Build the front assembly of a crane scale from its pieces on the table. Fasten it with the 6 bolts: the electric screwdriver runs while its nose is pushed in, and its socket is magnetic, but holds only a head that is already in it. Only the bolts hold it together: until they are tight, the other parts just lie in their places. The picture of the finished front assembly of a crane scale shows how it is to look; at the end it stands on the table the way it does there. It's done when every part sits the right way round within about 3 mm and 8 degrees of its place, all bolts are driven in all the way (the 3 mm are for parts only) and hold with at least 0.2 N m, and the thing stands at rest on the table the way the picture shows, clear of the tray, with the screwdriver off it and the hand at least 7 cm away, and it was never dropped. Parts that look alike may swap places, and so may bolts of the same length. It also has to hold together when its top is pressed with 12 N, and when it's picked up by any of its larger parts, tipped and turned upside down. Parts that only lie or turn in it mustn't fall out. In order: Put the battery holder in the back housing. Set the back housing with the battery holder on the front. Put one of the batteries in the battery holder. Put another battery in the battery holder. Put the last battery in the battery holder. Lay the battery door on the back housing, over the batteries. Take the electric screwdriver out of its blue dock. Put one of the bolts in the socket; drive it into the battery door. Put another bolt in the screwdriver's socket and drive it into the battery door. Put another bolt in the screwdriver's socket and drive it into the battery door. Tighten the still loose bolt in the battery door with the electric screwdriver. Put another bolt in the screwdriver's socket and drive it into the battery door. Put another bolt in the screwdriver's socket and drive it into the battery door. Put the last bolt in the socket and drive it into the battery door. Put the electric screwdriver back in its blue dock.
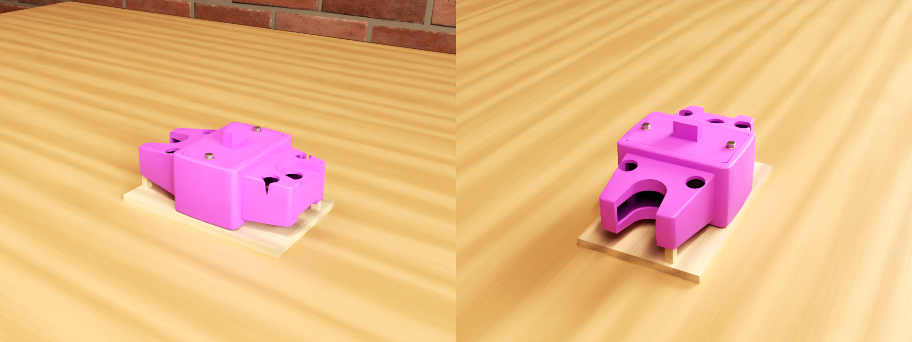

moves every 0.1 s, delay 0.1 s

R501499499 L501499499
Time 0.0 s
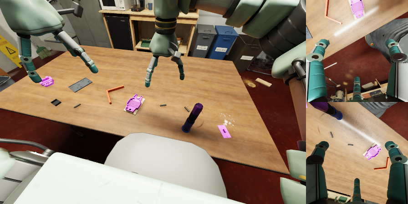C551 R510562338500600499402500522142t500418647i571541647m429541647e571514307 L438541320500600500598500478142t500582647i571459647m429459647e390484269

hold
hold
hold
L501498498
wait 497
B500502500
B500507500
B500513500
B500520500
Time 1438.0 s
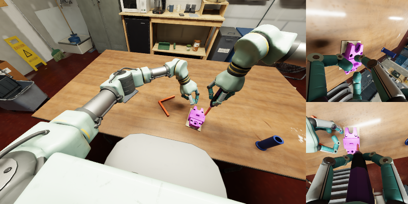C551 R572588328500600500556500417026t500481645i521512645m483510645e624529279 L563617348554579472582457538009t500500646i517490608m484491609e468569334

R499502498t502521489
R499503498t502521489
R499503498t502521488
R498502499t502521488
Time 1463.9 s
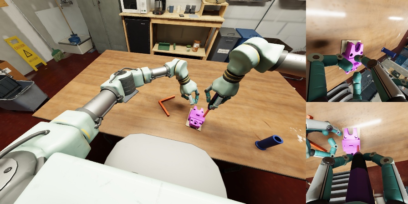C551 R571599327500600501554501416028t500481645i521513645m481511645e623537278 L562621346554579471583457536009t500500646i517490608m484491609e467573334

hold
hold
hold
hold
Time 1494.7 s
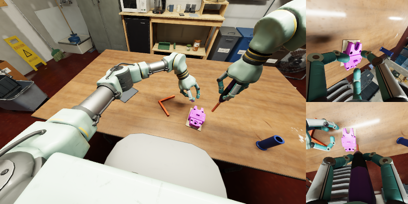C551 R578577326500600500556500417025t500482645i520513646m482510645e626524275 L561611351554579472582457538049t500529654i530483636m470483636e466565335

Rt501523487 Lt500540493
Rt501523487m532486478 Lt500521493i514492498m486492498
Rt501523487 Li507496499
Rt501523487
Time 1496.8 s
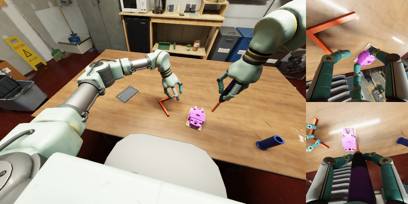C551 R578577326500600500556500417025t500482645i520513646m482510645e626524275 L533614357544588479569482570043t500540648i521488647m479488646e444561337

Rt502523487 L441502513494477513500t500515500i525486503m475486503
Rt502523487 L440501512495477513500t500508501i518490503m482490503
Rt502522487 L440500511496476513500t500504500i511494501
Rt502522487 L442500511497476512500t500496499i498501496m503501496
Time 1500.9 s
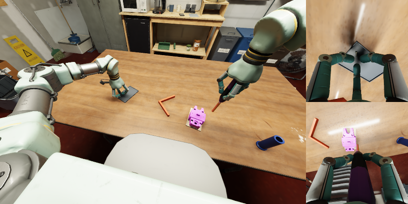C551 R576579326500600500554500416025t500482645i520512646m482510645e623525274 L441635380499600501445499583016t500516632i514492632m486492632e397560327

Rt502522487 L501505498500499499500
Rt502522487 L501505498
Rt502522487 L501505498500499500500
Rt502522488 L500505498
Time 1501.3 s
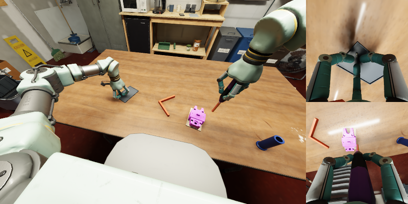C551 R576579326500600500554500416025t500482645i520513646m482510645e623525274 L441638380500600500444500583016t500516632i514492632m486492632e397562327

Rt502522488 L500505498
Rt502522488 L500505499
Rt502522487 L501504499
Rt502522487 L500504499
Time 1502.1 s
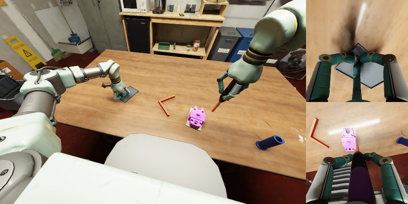C551 R576579327500600500554500416025t500482645i520513646m482510645e623525274 L441641380500600500443500582015t500516632i513493631m486492632e398564327

Rt502522488
Rt502522488
Rt502522488
Rt502522488i465480473 Li501499501
Rt502522488
Rt502522488 Li502499501
Rt502522488
Rt502522488 L500500498
Rt502522488
Rt502522488 L500501498
Rt502522488 Lt500498500i500500501m501501500
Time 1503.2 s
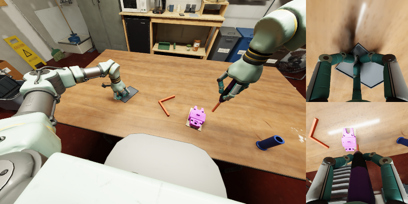C551 R576579326500600500554500416025t500482645i520513646m482510645e623525274 L441641380500600500443500582015t500516632i513493632m486492632e398563327

Rt502522488 Lt500498499i498501499m502502499
Rt502522488 L499501499t500496498i495502498m505503497
Rt502522488 Lt500495497i493504496m507504496
Rt502522488 L500501499t500497498i496502498m504502497
Rt502522488 Lt500497499i497502499m504502499
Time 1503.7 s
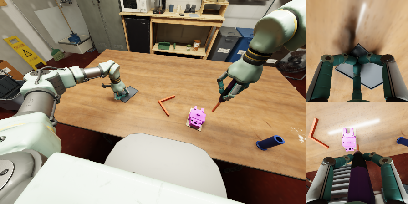C551 R576579327500600500554500416025t500482645i520513646m482510645e623525274 L441641380500600500443500582004t500511630i508495629m492495629e398564327

Rt502522488 Lt500497499i497502499m503502499
Rt502522488 L500500499
Rt502522488 L500501499t500497499
Rt502522488 Li498502499m502501499
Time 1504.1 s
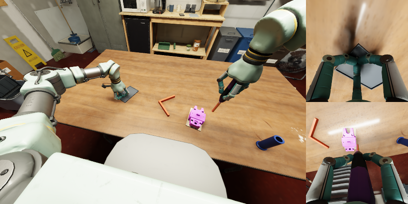C551 R576579326500600500554500416025t500482645i520513646m482510645e623525274 L441641380500600500443500582002t500510630i507496629m493496630e398564327

Rt502522488 Lt500498500i498501500m501501500
Rt502522488 Lt500499500i499501500m501500500
Rt502522488
Rt502522488 Lt500497499i497502498m503502498
Rt502522488 Li496503498
Rt502522488 Lm504502498
Rt502522488
Rt502522488 L501501499
Rt502522488 L502501500t500496498
Rt502522488 L503501501i495503497
Rt502522488 L504501502m504502497
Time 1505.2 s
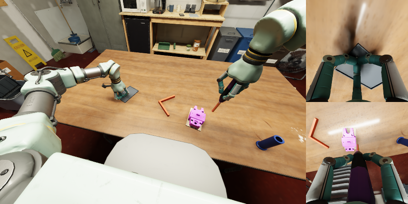C551 R576579327500600500554500416025t500482645i520513646m482510645e623525274 L442641380499600500443500582001t500509631i507496630m493496630e398564327

Rt502522488 L504501502t500498500i496502498m503502498
Rt502522488 L504501502t500499500i497502499m501501499
Rt502522488m531487480 L503501502
Rt502522488 L503501501
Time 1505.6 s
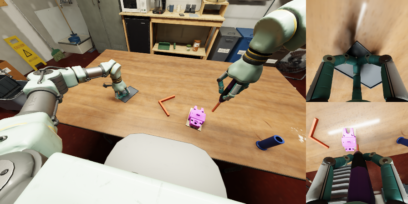C551 R576579327500600500554500416025t500482645i520513646m482510645e623525274 L443641381499600500443500582000t500508631i507496630m494496631e400564328

Rt502522488 L503500501i497502498
Rt502521488 L503501501
Rt502521488 L504501502
Rt502521488 L504501502
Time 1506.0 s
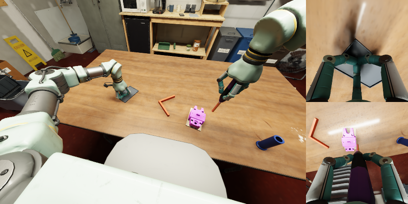C551 R576579327500600500554500416025t500482645i520513646m482510645e623525274 L444641382500600500443500582000t500508630i507496630m493496630e401564329

Rt502522488m531488480
Rt502521488
Rt502521488 Lm501500500
Rt502521489
Rt502521488 Li496502498
Rt502521488 Le503512499
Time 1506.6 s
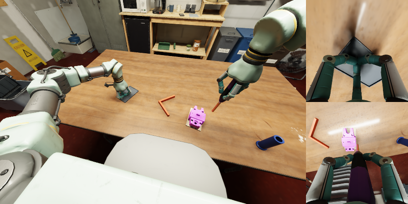C551 R576579327500600500554500416025t500482645i520512646m482510645e623525274 L445641383500600500443500582000t500508630i507496630m493496630e402564329

Rt502521488
Rt502521488 Li496502497
Rt502521488
Rt502521488
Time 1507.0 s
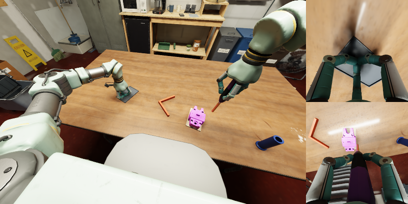C551 R576579327500600500554500416025t500482645i520512646m482510645e623526274 L445642383500600500443500582000t500508630i506496630m493496631e401567329

Rt502521488 Li497502498
Rt502521488 Lt500499500i499500500m501500500
Rt502521488 L500500499t500501500i501499500m499499500
Rt502521488 L500499499t500502500i502499500m498499500
Rt502521488 L500496499t500501500i501500500m499500500
Rt502521488 L500491499t500502500i502499500m498499500
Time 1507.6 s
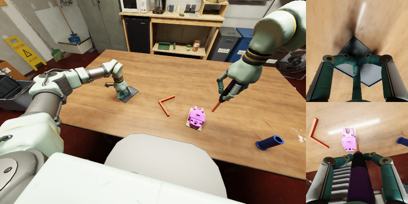C551 R576579327500600500554500416025t500482645i520512646m482510645e623526274 L445642383500600500443500582002t500509630i507495630m493495630e402567329

Rt502521488 L499486499t500504501i503498501m496498501
Rt502521488 L499483499t500505501i504498501m495497501
Rt502521488 L500483499t500504502i504498502m496498502
Rt502521488 L500486500t500503501m497498501
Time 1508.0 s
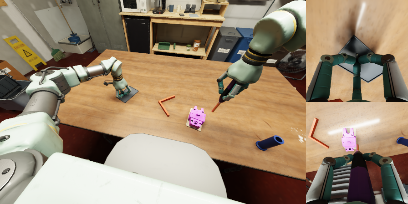C551 R576579326500600500554500416025t500482645i520512646m482510645e623526274 L445637383500600500443499582010t500514631i511493631m489493631e401565328

Rt502521488 L500490500i503499501m498499501
Rt502521488 L500494500i502499501
Rt502521488
Rt502521488 Lt500500501
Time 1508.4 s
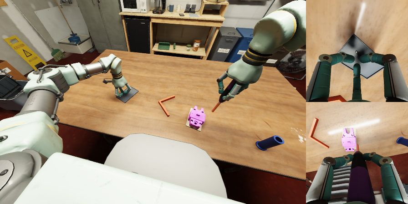C551 R576579326500600500554500416025t500482645i520512646m482510645e623526274 L445634383500600500443499582015t500516632i513492632m487492632e400563329

Rt502521488
Rt502521489
Rt502521489
Rt502521488
Rt502521488
Rt502521488
Rt502521488
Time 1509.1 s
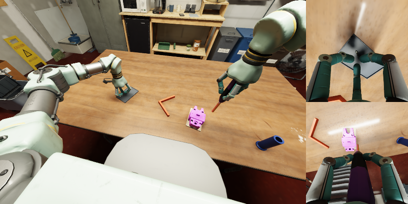C551 R576579326500600500554500416025t500482645i520512646m482510645e623526274 L445634383500600500443500582015t500516633i514492632m486492632e401563329

Rt502521488
Rt502521488
Rt502521488
Rt502521488
Rt502521488
Rt502521488
Rt502521488
Rt502521488
Rt502521488 L500499499500499500500
Rt502521489 L500502499500495500500
Rt502521489 L500504499500491500500
Rt502521488 L500506499500489500500
Rt502521488 L500505500501489500500
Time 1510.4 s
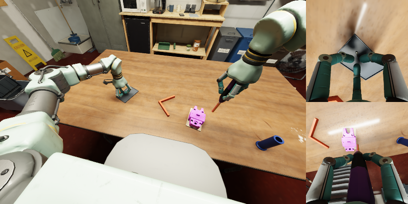C551 R576579326500600500554500416026t500482645i520512646m482510645e623526274 L445636383500600500438500578015t500516633i514492632m486492632e401564329

Rt502521488 L501505500501489500500
Rt502521488 L501505499500490500500
Rt502521488 L500505499500492500500
Rt502521488 L500505499500494500500
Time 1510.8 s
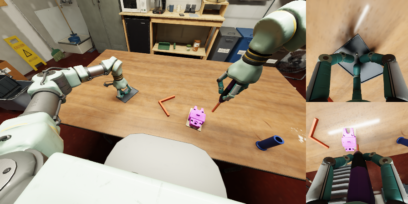C551 R576579326500600500554500416025t500482645i520512646m482510645e623526274 L445638383499600500428500569015t500516633i514492632m486492632e401566329

Rt502521488 L500505499
Rt502521488 L500505499
Rt502521489 L500505499
Rt502521489 L500504499
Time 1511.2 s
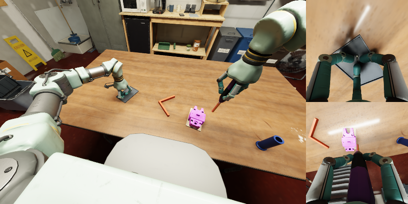C551 R576579326500600500554500416025t500482645i520512646m482510645e623526274 L445641383500600500425499566015t500516633i514492632m486492632e402567329

Rt502521488 L500504498
Rt502521488 L500498499t500501500
Rt502521488
Rt502521488 L500498499
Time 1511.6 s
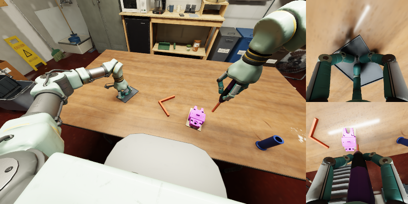C551 R576579327500600500554500416025t500482645i520512646m482510645e623526274 L445641384499600500425499566015t500516632i514492632m486492632e402568329

Rt502521488
Rt502521488
Rt502521488
Rt502521489
Rt502521489
Rt502521488
Rt502521488
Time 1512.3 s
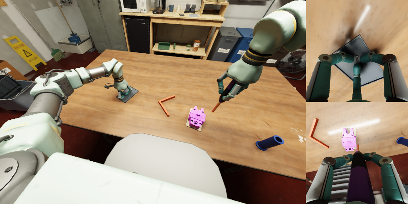C551 R576579326500600500554500416026t500482645i520512646m482510645e623526274 L445641383500600500425499566016t500516632i514492632m486492632e402568329

Rt502521488 L499500499
Rt502521488
Rt502521488 L500501498
Rt502521488 Lt500499500i499501500m501500500
Rt502521489 Lt500497499i497502498m503502498
Rt502521489 L500501499t500495497i494503496m506503496
Rt502521488 Lt500495497i493504496m507504496
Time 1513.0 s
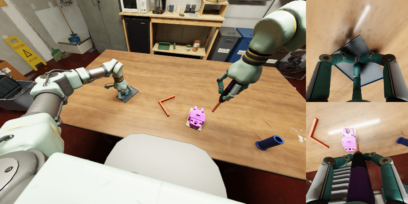C551 R576579327500600500554500416025t500482645i520512646m482510645e623526274 L445642383500600500425499566012t500514632i512493631m488493631e402568329

Rt502521488 L500500499
Rt502521488 Lt500503503i504498503m496498503
Rt502521488 L500500499i503498503m497498503
Rt502521488 Lt500502504i503498504m497498504
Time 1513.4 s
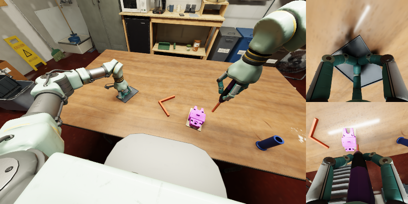C551 R576579326500600500554500416025t500482645i520512646m482510645e623526274 L445642383499600500425499566005t500511630i509495630m491495630e402568329

Rt502521489 L499501499t500502502i501499502m499499502
Rt502521489 Lt500499501i498501500m502501500
Rt502521488 Lt500497498i495503497m505503497
Rt502521488 Lt500496498m506503496
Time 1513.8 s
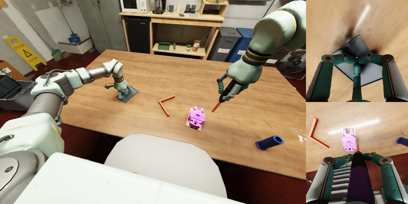C551 R576579327500600500554500416026t500482645i520512646m482510645e623526274 L445642384500600501425499566006t500512631i509495631m491495631e402568329

Rt502521488 L500501498i495503497m505503497
Rt502521488 Lt500499500i497501499m502501499
Rt502521488 Lt500500501i499500500m501500500
Rt502521489
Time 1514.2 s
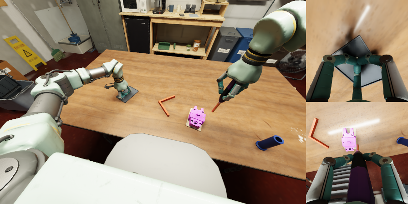C551 R576579327500600500554500416025t500482645i520512646m482510645e623526274 L445642384499600500425499566001t500509630i507496630m493497630e402568329

Rt502521489 L500501499i498500500
Rt502521488 Lt500499501m502500500
Rt502521488
Rt502521488 Li498501500
Rt502521488 L500501498i498501499
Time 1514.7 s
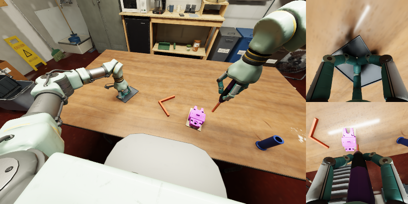C551 R576579327500600500554500416025t500482645i520512646m482510645e623526274 L445642384500600500425499566001t500509630i507496630m493496630e402568329

Rt502521488
Rt502521489 Lt500499500
Rt502521489
Rt502521488
Rt502521488
Rt502521488
Rt502521488
Rt502521488
Rt502521489
Rt502521489
Rt502521488 L500500498
Rt502521488 L500499498
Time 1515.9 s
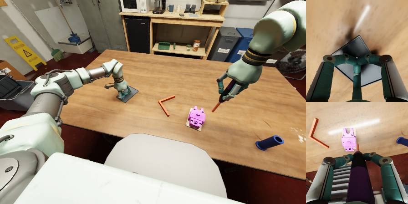C551 R576579327500600500554500416026t500482645i520512646m482510645e623526274 L445642384500600501425499566001t500509630i507496630m493497630e402568329

Rt502521488 L500498498
Rt502521488 L500496498i497502499
Rt502521488 L500496498
Rt502521489 L500495498i497502498m503501499
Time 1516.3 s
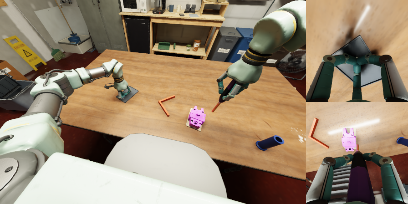C551 R576579326500600500554500416025t500482645i520512646m482510645e623526274 L445641383499600500425499566001t500509631i507496631m493496631e402568329

Rt502521489 Lt500498499
Rt502521488 Li497502498
Rt502521488 L500498499
Rt502521488 L500497499
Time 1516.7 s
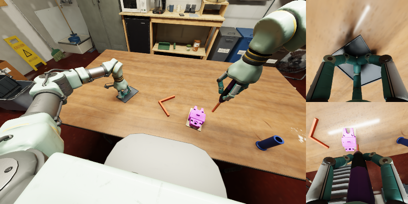C551 R576579326500600500554500416025t500482645i520512646m482510645e623526274 L445641383499600500425499566000t500509631i507496631m493497631e402568329

Rt502521488 L500493499
Rt502521489 L500489498
Rt502521489 L500485498
Rt502521488 L500483499
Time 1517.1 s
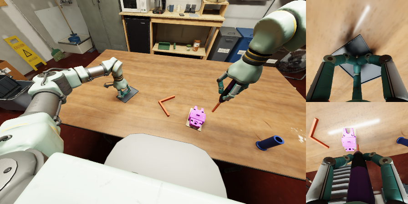C551 R576579326500600500554500416025t500482645i520512646m482510645e623526274 L445638383500600500425499566000t500509631i507496631m493497631e401567328

Rt502521488 L500486499
Rt502521488 L500492499
Rt502521488
Rt502521489
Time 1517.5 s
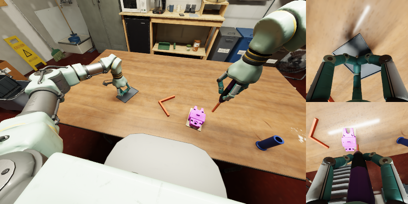C551 R576579327500600500554500416025t500482645i520512646m482510645e623526274 L445635383500600500425499566000t500509631i507496631m493497631e401564329

Rt502521489
Rt502521488
Rt502521488
Rt502521488
Rt502521488
Rt502521489
Rt502521489
Rt502521488
Rt502521488
Rt502521488
Rt502521488
Rt502521489
Rt502521489i465481473
Rt502521488
Rt502521488
Rt502521488
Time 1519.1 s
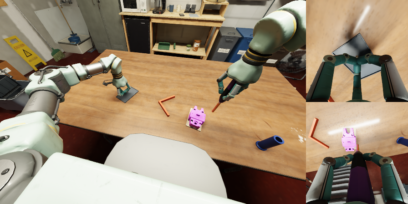C551 R576579326500600500554500416025t500482645i520513645m482510645e623526274 L445635383500600500425499566000t500509631i507496631m493497631e401564329

Rt502521489
Rt502521489 Li496502497
Rt502521488
Rt502521488
Rt502521488
Rt502521489
Rt502521489
Rt502521488
Rt502521488m531489480
Rt502521488
Rt502521488
Rt502521489
Rt502521489
Rt502521489
Rt502521489
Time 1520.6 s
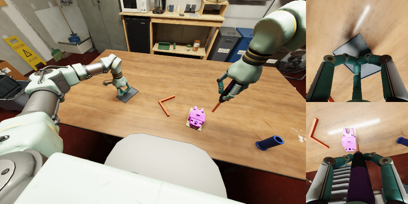C551 R576579326500600500554500416026t500482645i520513645m482510645e623526274 L445635383500600500425499566000t500509631i507496631m493497631e401564329

Rt502521488
Rt502521488
Rt502521488
Rt502521488
Rt502521489
Rt502521489
Rt502521489
Rt502521489
Rt502521488
Rt502521488
Rt502521488
Rt502521488
Rt502521489
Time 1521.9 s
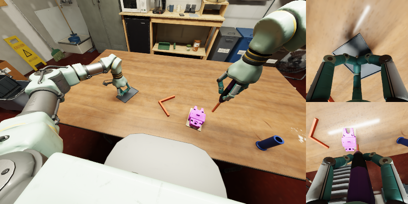C551 R576579326500600500554500416025t500482645i520513645m482510645e623526274 L445635383500600500425499566000t500509631i507496631m493497631e401564329

Rt502521489
Rt502521489
Rt502521489
Rt502521488
Rt502521488
Rt502521488
Rt502521488
Rt502521489
Rt502521489
Rt502521489
Rt502521489
Rt502521488
Rt502521488
Rt502521488
Rt502521489
Rt502521489
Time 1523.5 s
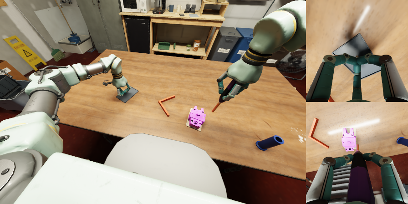C551 R576579326500600500554500416025t500482645i520513646m482510645e623526274 L445635383500600500425499566000t500509631i507496631m493497631e401564329

Rt502521489
Rt502521489
Rt502521488
Rt502521488
Rt502521488
Rt502521489
Rt502521489i466480474
Rt502521489
Rt502521489
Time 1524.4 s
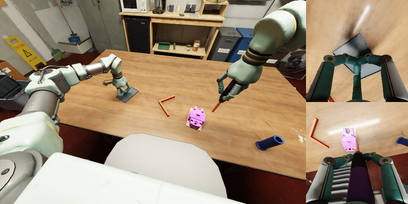C551 R576579326500600500554500416026t500482645i520512646m483510645e623526274 L445635383500600500425499566000t500509631i507496631m493497631e401564329

Rt502521488
Rt502521488i465481474
Rt502521488
Rt502521488
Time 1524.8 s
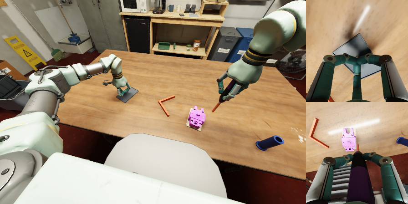C551 R576579326500600500554500416026t500482645i520512646m483511645e623526274 L445635383500600500425499566000t500509631i507496631m493497631e401564329

Rt502521489
Rt502521489
Rt502521489 L500497499
R499497498t502521489 L500496499
R498496498500500501500t502521489 L500492499
R497495499500500502500t502521488 L500488499
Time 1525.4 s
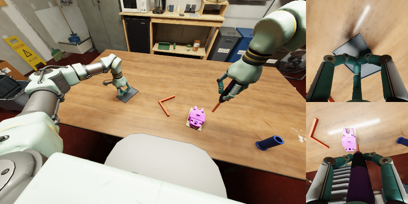C551 R576579326500600500554500416026t500482645i520512646m483511645e623526274 L445634383500600500425499566000t500509631i507496631m493497631e401564329

R496494500500499503500t502521488m531488480 L501483498500502499500
R494494500500499504500t502521488 L504479495501506498500
R491493500500499504500t502521489 L508479492501514496500
R488493500500499505500t502521489 L514482489502522494500
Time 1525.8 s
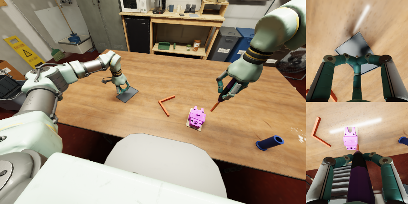C551 R574578327496600500555502416026t500482645i520512646m483511645e623526274 L446629383501600501427500568000t500509631i507496631m493497631e400561328

R486493501500499506500t502521489 L518485486502530492500
R486494502500498507500t502521489 L522485484503534491500i496503497
R485495503501498508500t502521489 L524485483504535491500
R482496502501498509500t502521488i465481474 L524487482506535491500
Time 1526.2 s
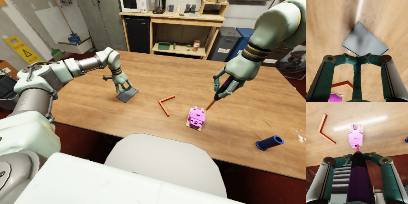C551 R569576328489599499556506417026t500482645i520512646m483511645e622527276 L452623378510600501454503589000t500509631i507496631m493497631e397559327

R480496502501498509500t502521488 L525489481507536491500
R479495502500498509500t502521489 L526491480508536491500t500498499
R479495502500498509500t502521489 L527493480509536491500
R479496502501498509500t502521489 L527496480510535491500
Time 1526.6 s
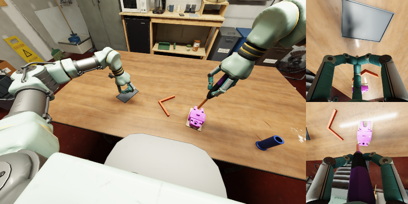C551 R562575329478598500557513419026t500482645i520512646m483511645e622530278 L462619372522598502499498600000t500509631i507496631m493497631e394559325

R479497501501498509500t503521489 L526497480512535491500
R480496501501498509500t503521489 L527497479513535491500
R481496501500499509500t503521489 L527496479514535491500
R483495501501499509500t503521489 L527496478514534491500
